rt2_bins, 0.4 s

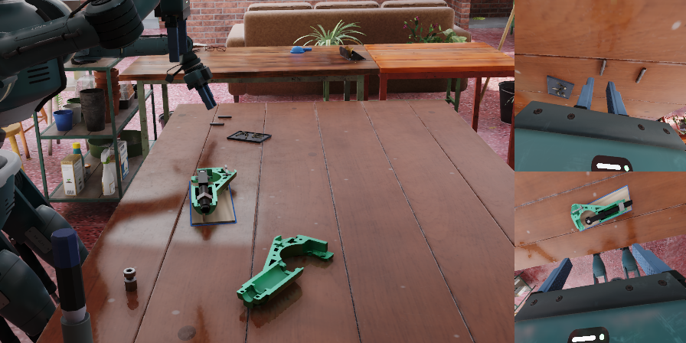R 415 31 347, 0 0 -100, 0 -100 0, 110. L 406 660 71, 41 -9 -91, 20 98 0, 24. Base. Camera 654 -1425 591, -5 94 -34, 100 4 -2

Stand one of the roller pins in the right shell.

0 128 128 128 128 128 128 0 126 130 103 128 128 138 200 128 128 128
